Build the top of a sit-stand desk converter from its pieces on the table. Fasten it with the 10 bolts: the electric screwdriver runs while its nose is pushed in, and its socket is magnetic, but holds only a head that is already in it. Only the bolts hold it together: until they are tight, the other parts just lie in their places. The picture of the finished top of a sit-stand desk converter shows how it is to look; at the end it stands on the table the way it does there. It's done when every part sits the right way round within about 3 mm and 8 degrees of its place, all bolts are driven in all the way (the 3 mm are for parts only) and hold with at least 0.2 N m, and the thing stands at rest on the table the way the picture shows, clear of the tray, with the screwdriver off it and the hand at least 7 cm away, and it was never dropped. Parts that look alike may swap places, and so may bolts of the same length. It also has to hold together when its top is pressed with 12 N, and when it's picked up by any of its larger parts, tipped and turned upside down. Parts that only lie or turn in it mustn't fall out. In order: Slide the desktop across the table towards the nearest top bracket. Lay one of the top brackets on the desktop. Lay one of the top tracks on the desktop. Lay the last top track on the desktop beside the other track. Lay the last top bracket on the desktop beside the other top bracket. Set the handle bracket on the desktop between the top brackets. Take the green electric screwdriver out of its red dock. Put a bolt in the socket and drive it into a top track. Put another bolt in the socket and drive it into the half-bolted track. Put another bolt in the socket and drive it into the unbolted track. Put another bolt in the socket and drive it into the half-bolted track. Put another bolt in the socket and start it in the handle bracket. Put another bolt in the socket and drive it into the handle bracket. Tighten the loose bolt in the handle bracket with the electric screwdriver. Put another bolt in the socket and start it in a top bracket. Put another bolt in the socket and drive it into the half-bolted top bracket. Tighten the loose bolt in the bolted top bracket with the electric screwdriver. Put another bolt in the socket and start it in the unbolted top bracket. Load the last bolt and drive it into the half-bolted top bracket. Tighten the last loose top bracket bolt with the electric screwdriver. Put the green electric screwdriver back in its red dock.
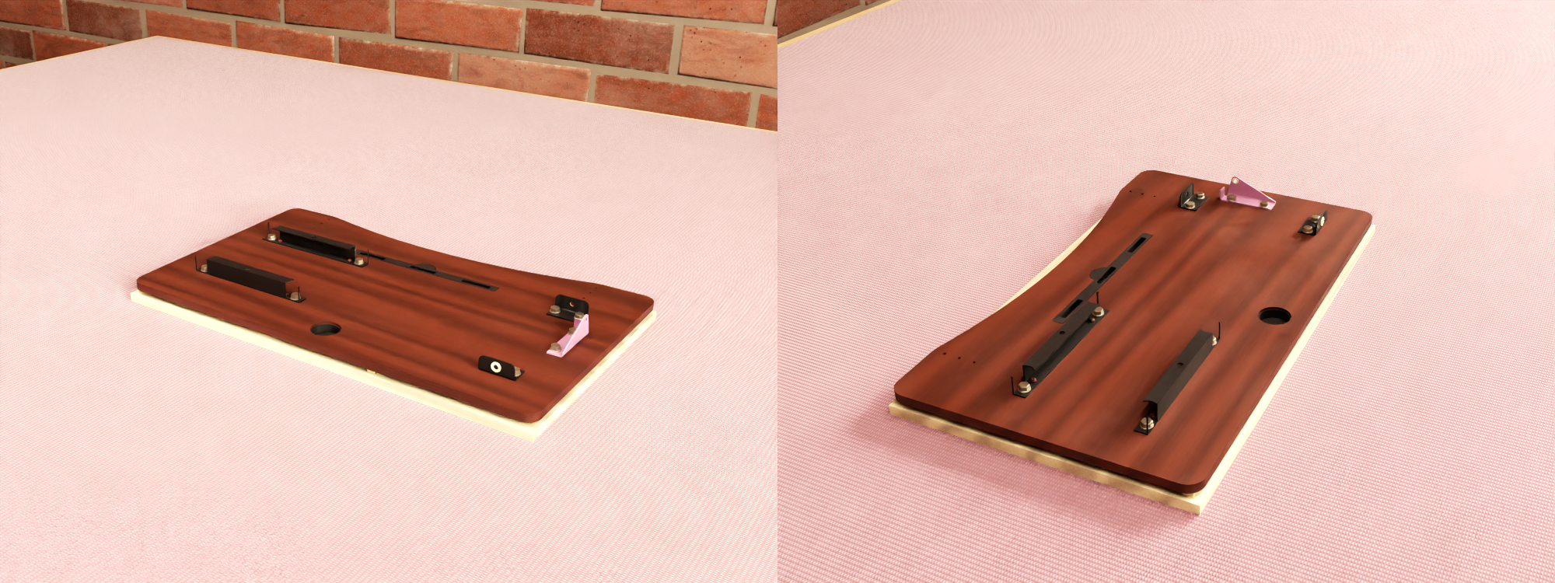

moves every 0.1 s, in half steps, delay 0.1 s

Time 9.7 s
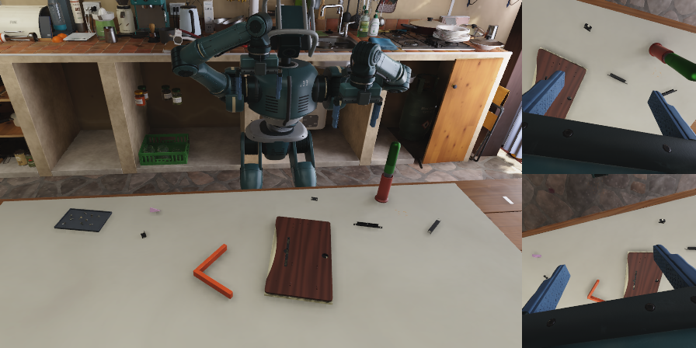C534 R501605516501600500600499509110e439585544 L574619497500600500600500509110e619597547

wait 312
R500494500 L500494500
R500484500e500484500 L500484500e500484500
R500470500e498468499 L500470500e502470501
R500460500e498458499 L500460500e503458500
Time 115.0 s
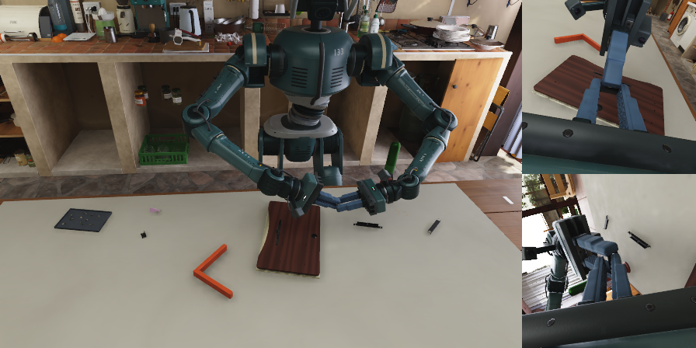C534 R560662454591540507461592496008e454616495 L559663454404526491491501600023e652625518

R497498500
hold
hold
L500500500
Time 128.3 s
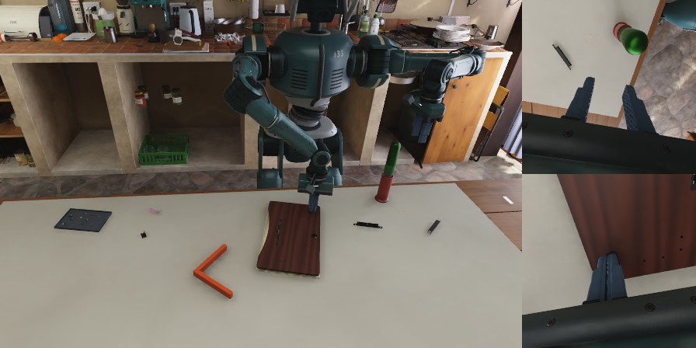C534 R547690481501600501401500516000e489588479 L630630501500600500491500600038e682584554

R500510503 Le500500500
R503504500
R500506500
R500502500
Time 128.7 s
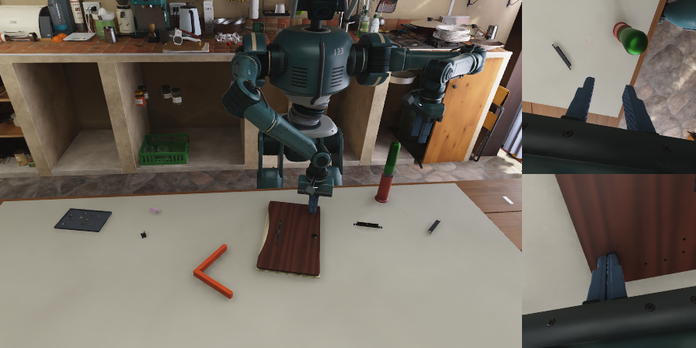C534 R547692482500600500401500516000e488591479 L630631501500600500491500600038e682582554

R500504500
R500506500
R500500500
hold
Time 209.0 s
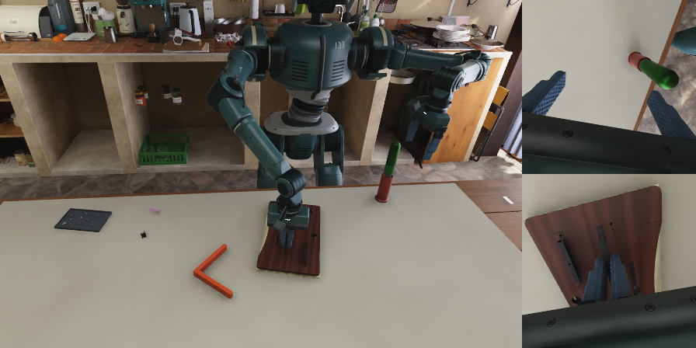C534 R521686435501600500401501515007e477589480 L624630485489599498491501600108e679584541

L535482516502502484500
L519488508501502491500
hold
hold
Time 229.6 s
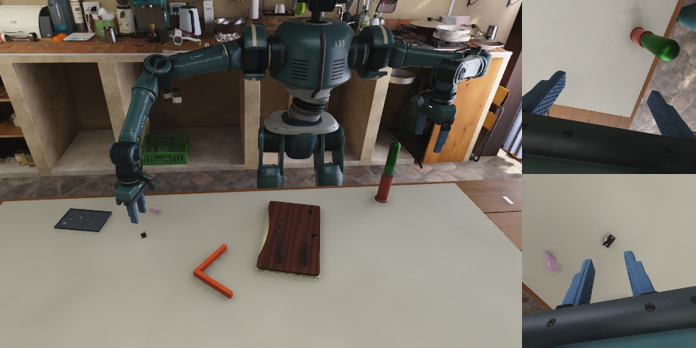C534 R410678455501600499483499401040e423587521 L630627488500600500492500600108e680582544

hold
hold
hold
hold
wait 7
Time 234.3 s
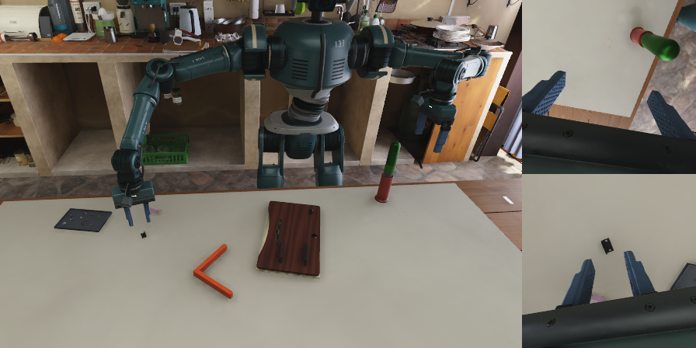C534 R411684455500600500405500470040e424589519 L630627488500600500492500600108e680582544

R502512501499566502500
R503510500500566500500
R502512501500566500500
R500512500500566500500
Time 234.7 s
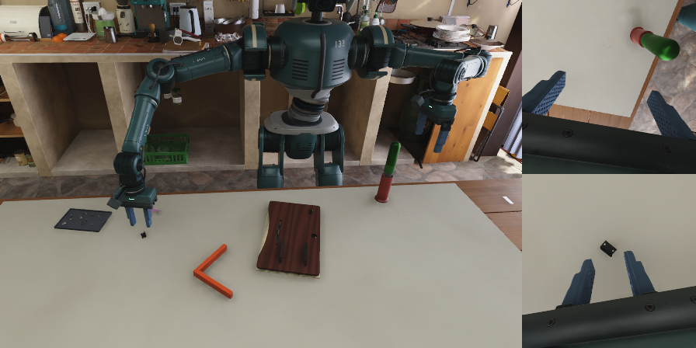C534 R411686456500600499403500524040e425589517 L631627488500600500492500600108e680582544

R500514500500566500500
R501514498500566500500
R501512498500566500500
R502510501500564500500
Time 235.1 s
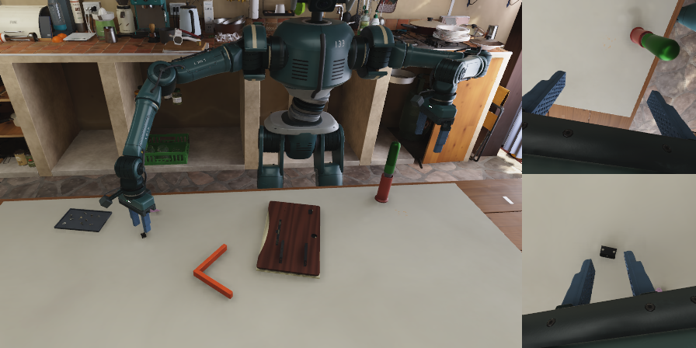C534 R411689456500600499426500567040e426591516 L631627488500600500492500600108e680582544

R502508501500556500500
R503506500500542500500
R501504498500524500500
R500502500500510500500
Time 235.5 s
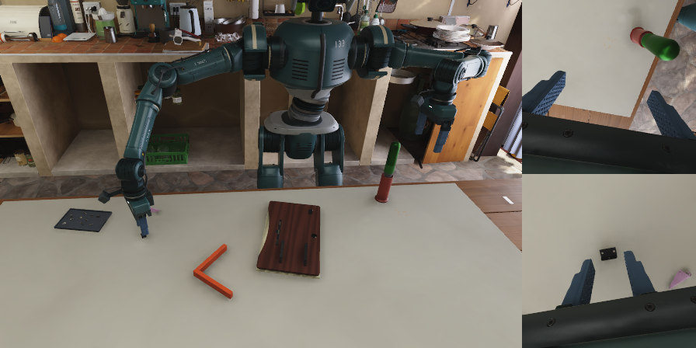C534 R411690456500600499450500586040e426591515 L630627488500600500492500600108e680582544

hold
hold
hold
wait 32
R500504500
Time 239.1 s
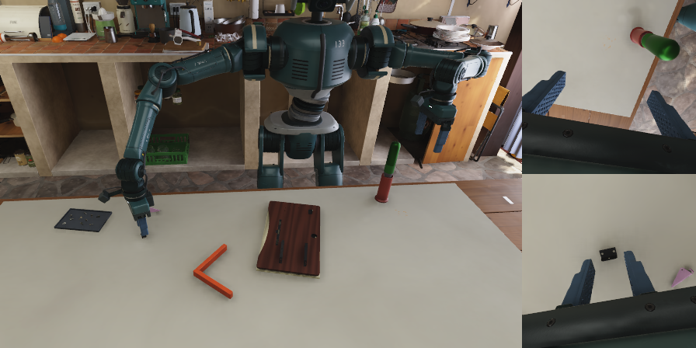C534 R411691456500600499451500587040e427592515 L631627488500600500492500600108e680582544

R500510500
R500512500
R500510500
R500508500
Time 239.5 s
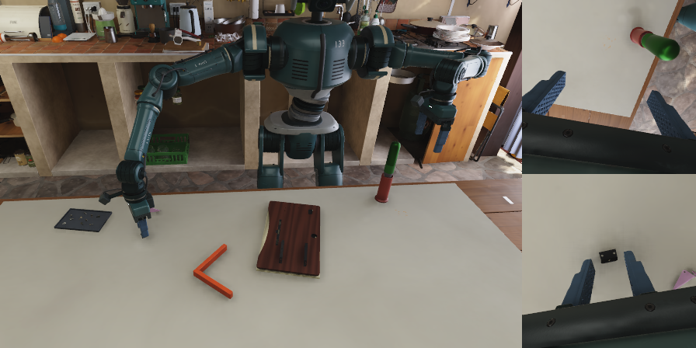C534 R411693456500600500451500587040e427593514 L630627488500600500492500600108e680582544

R498510499
R500510497
R500510497
R501508498
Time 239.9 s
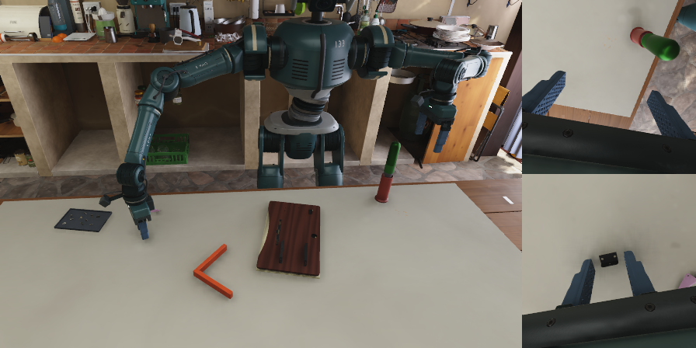C534 R411694455500600499452500588040e428594514 L630627488500600500492500600108e680582544

R502508501
R502506501
R500506500
R500506500
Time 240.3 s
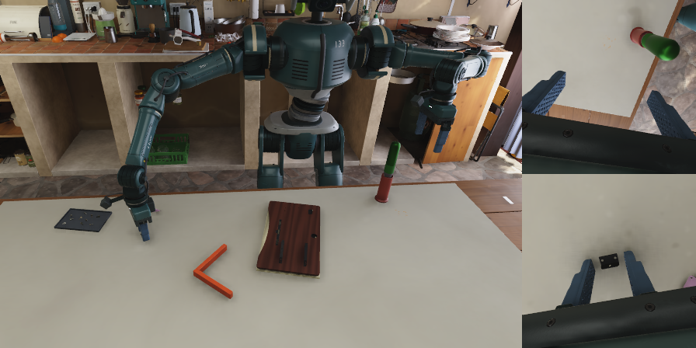C534 R412696455500600499451500587040e429595513 L630627488500600500492500600108e680582544

R500506500
R500500500
hold
hold
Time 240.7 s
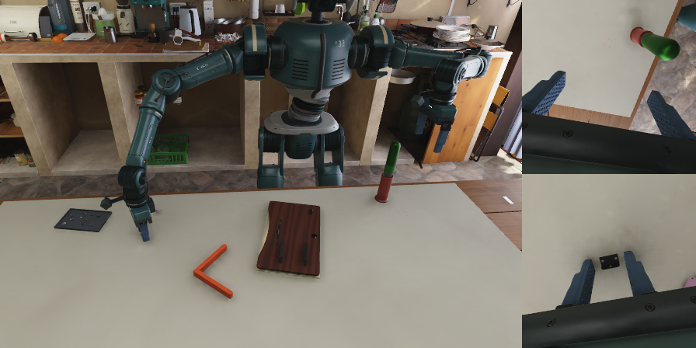C534 R412696455500600500451500587040e429595513 L631627488500600500492500600108e680582544

hold
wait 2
R500500500500500500494
hold
R500500500500500500494
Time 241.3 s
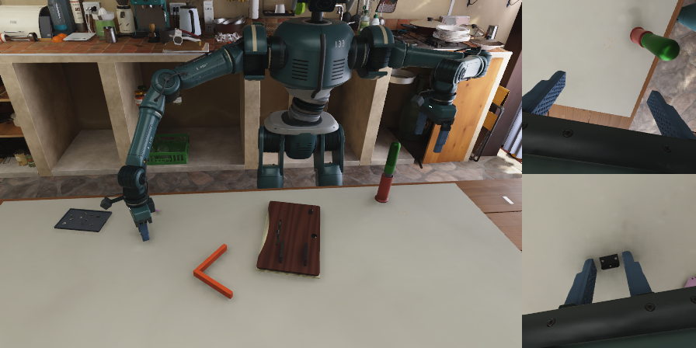C534 R412696455500600499451500587034e429595513 L631627488500600500492500600108e680582544

hold
R500500500500500500494
hold
R500500500500500500494
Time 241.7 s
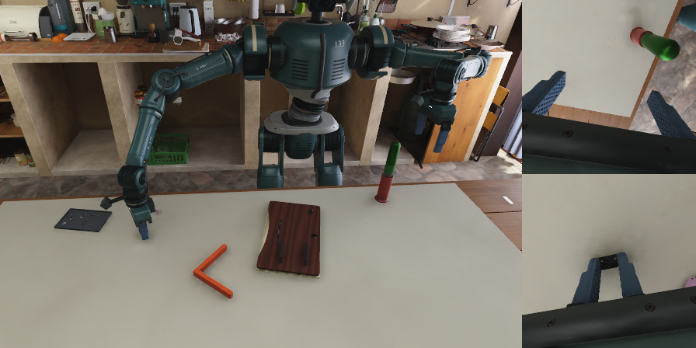C534 R412696455500600499451500587024e429595513 L631627488500600500492500600108e680582544

hold
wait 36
R499494502
R499476502
R502456501500498500500
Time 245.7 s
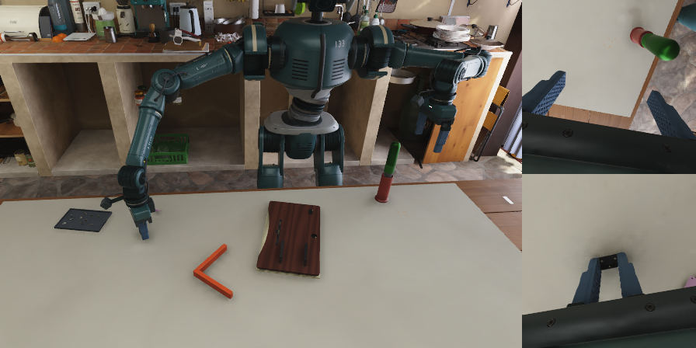C534 R411695456500600500452500587023e428594514 L630627488500600500492500600108e680582544

R510440503500492500500
R527442510500482500500
R558462519500462500500
R584482527501444498500
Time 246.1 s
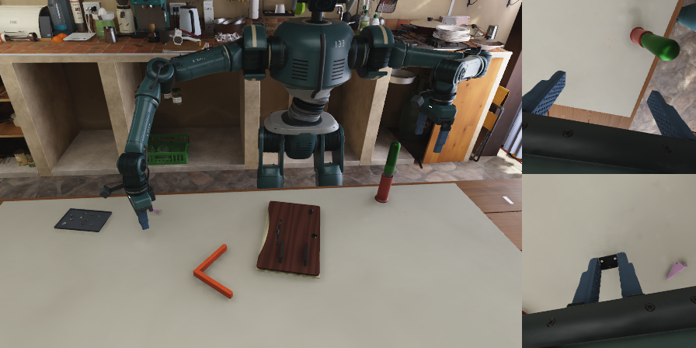C534 R414685456500600499446501584023e424588519 L631627488500600500492500600108e680582544

R599492527501436498500
R603496525500436500500
R600496525500436500500
R599496527501434498500e503492492
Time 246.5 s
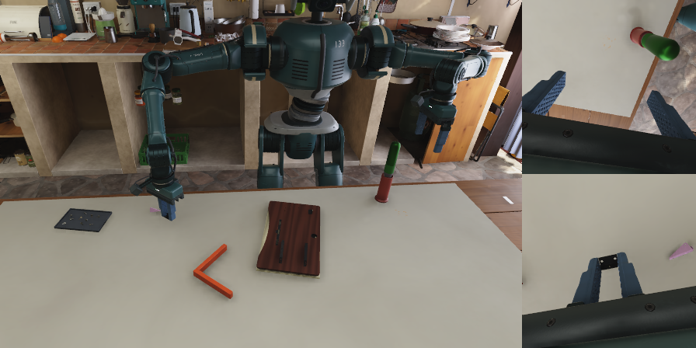C534 R434682462500600499415500553023e421585523 L631627488500600500492500600108e680582544

R599498530501434498500
R599500530500434500500
R597502530500436500500
R596500528501436498500
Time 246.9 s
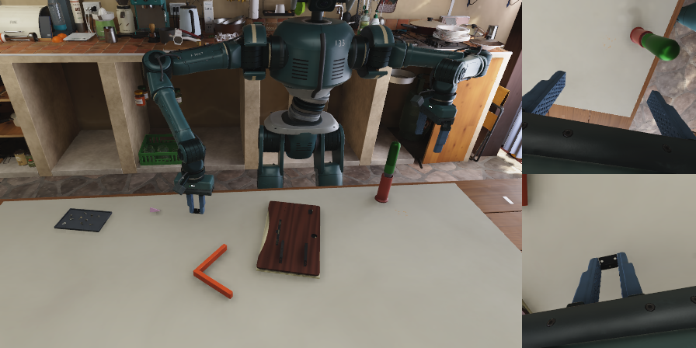C534 R458682469500600499400500500023e423584520 L631627488500600500492500600108e680582544

R597498526501434498500
R599498527500434500500
R600496528500434500500
R602496529500436500500
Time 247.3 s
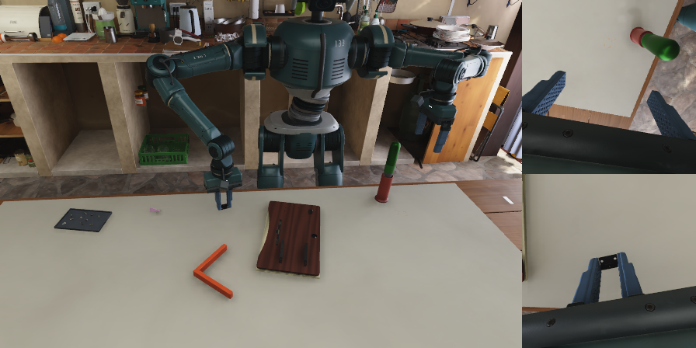C534 R479681474500600499412500453023e429586511 L630627488500600500492500600108e680582544

R605498532501436498500
R607502530501436498500
R608502529500434500500
R602502527500436500500e577508437
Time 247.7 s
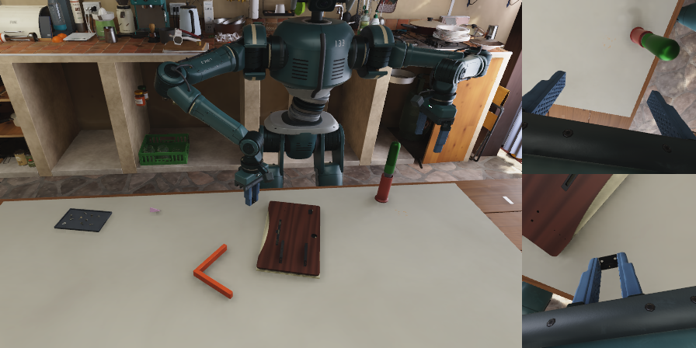C534 R502681481501600500444500417023e441588497 L630627488500600500492500600108e680582544

R593502525500440500500
R574508521501452498500
R545524516501470498500
R521530508500486500500
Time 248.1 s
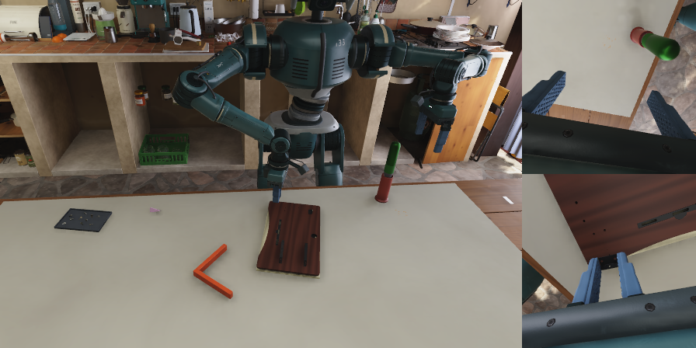C534 R520683486501600500481500402023e455591489 L631627488500600500492500600108e680581544

R506524502
R501512498
hold
hold
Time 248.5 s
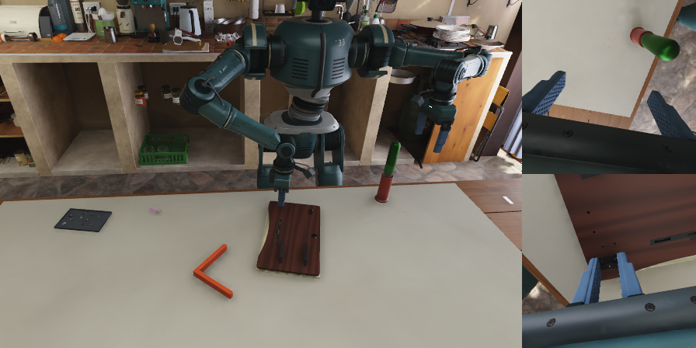C534 R521687486500600500484500401023e457593488 L631627488500600500492500600108e680581544

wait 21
R501502498
R504504498
R506506499
R506506499498500499500
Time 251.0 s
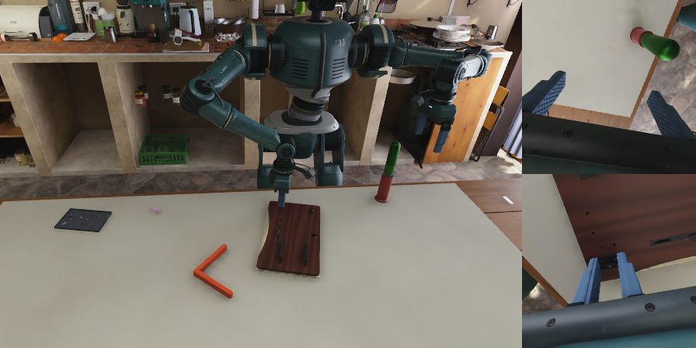C534 R522687486500600500484500401023e457593488 L630627488500600500492500600108e680581544

R506506499
R506508499
R506508499501500498500
R504510498
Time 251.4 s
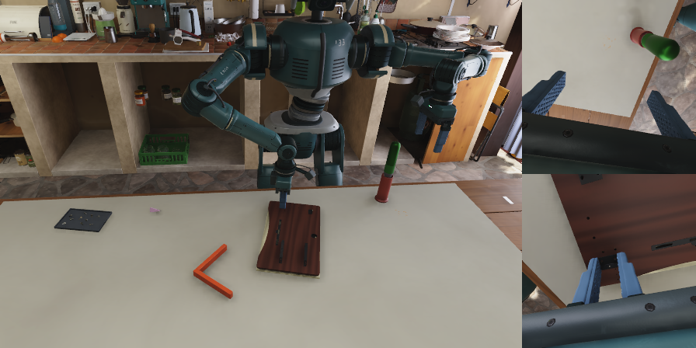C534 R523689486501600499484500401023e459595488 L630627488500600500492500600108e680581544

R503510500
R501510498
R501508498
R501506498
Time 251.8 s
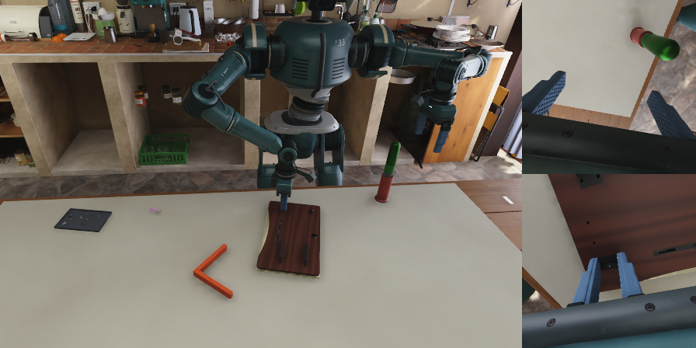C534 R524691486501600500484500401023e459596487 L630627488500600500492500600108e680581544

R501506498
R500506500
R500506500e506498495
hold
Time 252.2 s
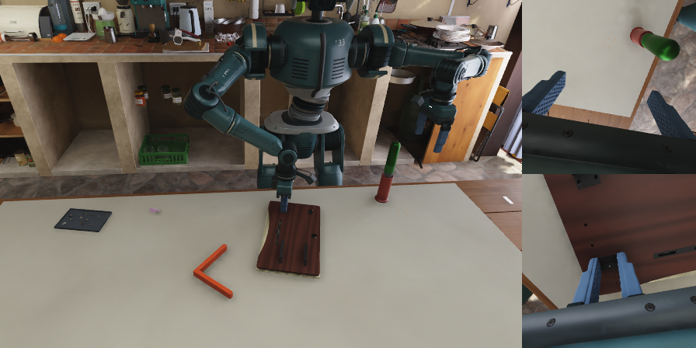C534 R524692485501600500484500401023e460597487 L631627488500600500492500600108e680581544

R500500500
R500500500
hold
hold
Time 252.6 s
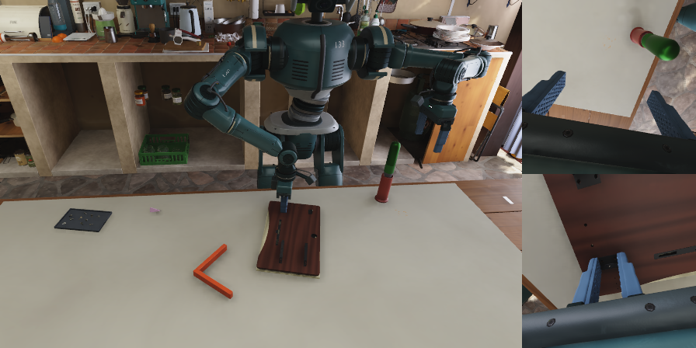C534 R524692485501600500484500401023e460596487 L630627488500600500492500600108e680582544

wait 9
R501498498
hold
R501498498
hold
hold
hold
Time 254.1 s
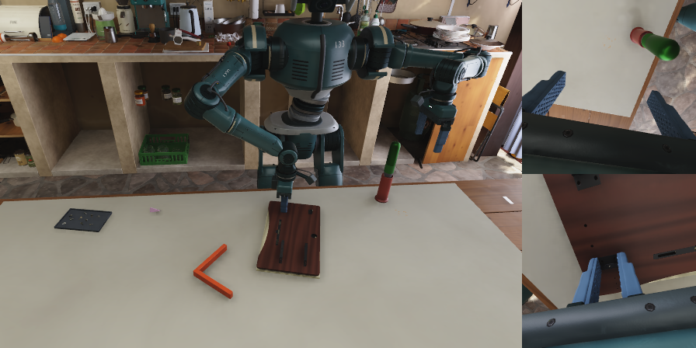C534 R524692485501600500484500401023e460596487 L631627488500600500492500600108e680582544

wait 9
R500500500500500500514
R500500500500500500508
hold
hold
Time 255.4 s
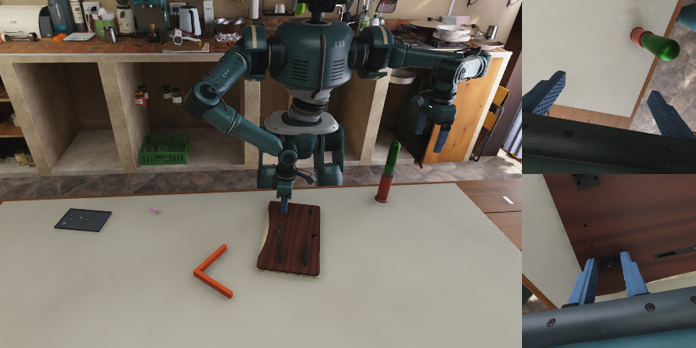C534 R524692485501600500484500401031e460596487 L631627488500600500492500600108e680582544

R500494500
R497476500
R497462500
R498464499
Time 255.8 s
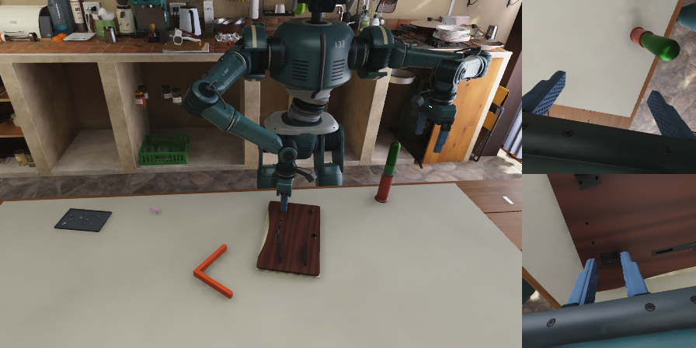C534 R524688485502600500484500401031e459593487 L630627488500600500492500600108e680582544

R500474500
hold
R500496500
hold
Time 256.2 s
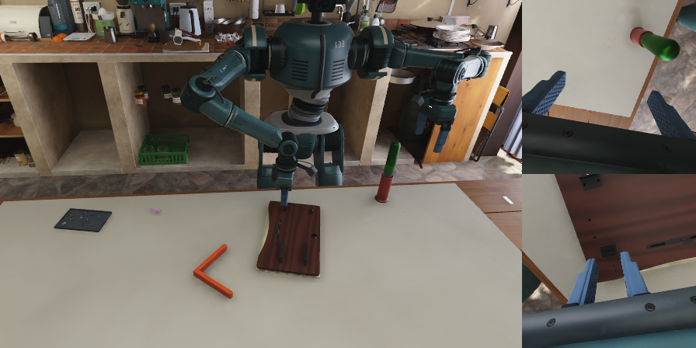C534 R524684485501600500484500401031e458592487 L631627488500600500492500600108e680582544

R500500500
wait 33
R497490500
R490474500500504500500
R468470499500512500509
R439482503500526500500
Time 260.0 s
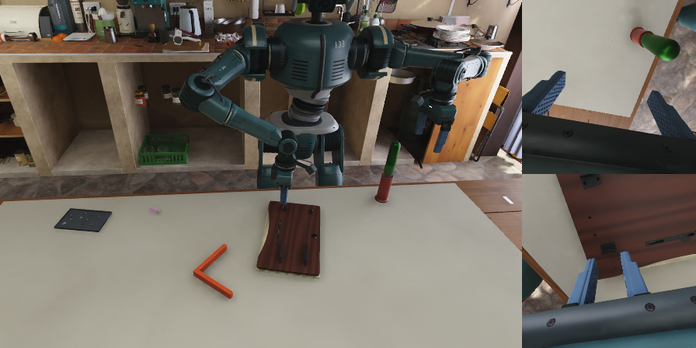C534 R523682485501600500483500401031e456590488 L631627488500600500492500600108e680582544

R416496503500534500500
R407500502500538500500
R407500502500538500500
R406498504500536500500e432486567
